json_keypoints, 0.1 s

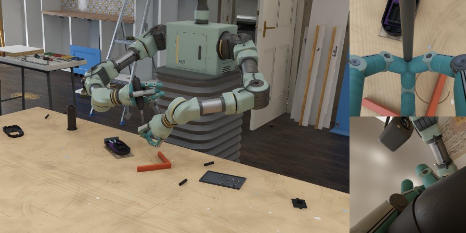R 460 95 282, -32 91 25, -95 -29 -15, 27, tips 0 27 134, 14 13 156, -16 8 156. L 497 76 100, -13 -76 -63, -91 -16 38, 0, tips 0 8 132, 6 -4 132, -6 -3 131. Base. Camera 1780 1125 689, -78 -56 -29, -59 81 3
{"right": {"points": [498.5, -14.8, 251.7, 482.5, 101.6, 285.5, 438.0, 88.1, 278.7], "thumb": [0.0, 27.2, 134.5], "index": [13.7, 13.0, 155.7], "middle": [-16.4, 8.4, 156.0]}, "left": {"points": [513.1, 167.5, 176.1, 487.8, 74.5, 103.9, 506.0, 77.7, 96.2], "thumb": [0.0, 8.2, 131.8], "index": [6.3, -4.0, 131.9], "middle": [-6.1, -3.0, 131.4]}, "base": [0.0, 0.0, 0.000]}

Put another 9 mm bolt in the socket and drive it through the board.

{"right": {"points": [498.6, -16.0, 250.8, 483.7, 101.0, 284.2, 436.9, 86.6, 276.9], "thumb": [3.0, 35.6, 127.1], "index": [12.7, 8.8, 154.9], "middle": [-17.3, 5.3, 156.0]}, "left": {"points": [513.0, 167.3, 176.3, 487.7, 74.3, 104.1, 505.9, 77.4, 96.4], "thumb": [0.0, 5.4, 129.7], "index": [3.0, -1.5, 129.1], "middle": [-3.2, -1.9, 129.2]}, "base": [0.0, 0.1, 0.000]}
